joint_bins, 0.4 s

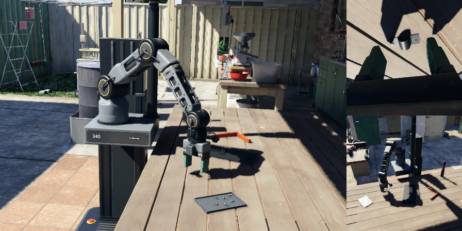R joints -53 48 93 0 38 -90, 359 397 39, 1 1 -100, 60 80 2, 70. Torso joints 480. Base. Camera 1658 389 571, -97 -6 -25, -7 100 3

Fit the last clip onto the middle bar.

128 135 126 127 123 131 167 128 128 128 128
